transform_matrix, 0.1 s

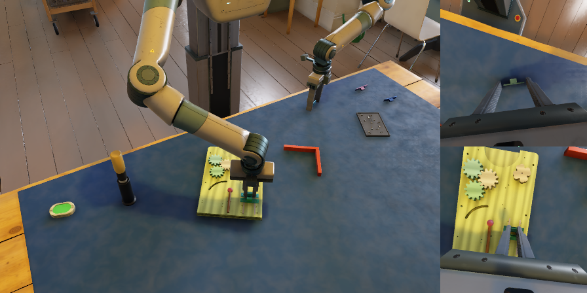R 589 -232 796, -17 12 -98, 56 83 0, 17. L 282 281 775, 0 0 -100, -43 90 0, 69. Base. Camera 1210 -671 1736, -64 34 -69, 47 88 0
right matrix: -0.814 0.556 -0.169 0.589 0.544 0.831 0.117 -0.232 0.206 0.003 -0.979 0.796; gripper: 0.017
left matrix: -0.901 -0.434 0.002 0.282 -0.434 0.901 0.000 0.281 -0.002 -0.001 -1.000 0.775; gripper: 0.069
base: 0.000 0.000 0.000

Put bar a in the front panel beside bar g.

right matrix: -0.814 0.556 -0.169 0.589 0.543 0.831 0.117 -0.232 0.206 0.004 -0.979 0.796; gripper: 0.000
left matrix: -0.901 -0.434 0.002 0.282 -0.434 0.901 0.000 0.282 -0.002 -0.001 -1.000 0.775; gripper: 0.029
